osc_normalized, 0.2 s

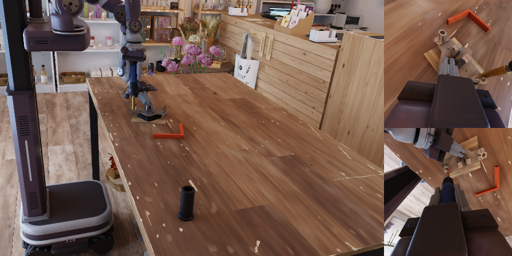R 324 -156 968, 0 2 -100, 87 -49 -1, 34. L 406 -126 812, 38 -73 -57, -89 -46 0, 4. Base. Camera -26 -1707 1426, 35 84 -40, 93 -36 7

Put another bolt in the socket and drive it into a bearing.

[0.000, 0.000, 0.000, 0.000, 0.000, 0.000, 0.49, 0.000, 0.000, 0.000, 0.000, 0.000, 0.000, 0.85, 0.000, 0.000, 0.000]
